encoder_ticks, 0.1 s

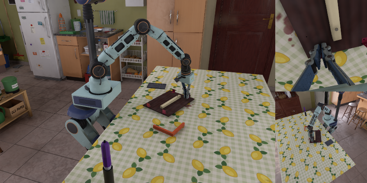R joints -32 45 -7 89 17 39 129, 539 304 33, 7 16 -98, -91 41 0, 5. Torso joints 279. Base. Camera 677 -1083 726, -31 85 -43, 94 33 -3
1679,2557,1973,3063,2244,2495,3521,5,279,0,0,2048

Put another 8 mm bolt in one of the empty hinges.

1679,2559,1973,3063,2244,2494,3521,0,279,0,0,2048
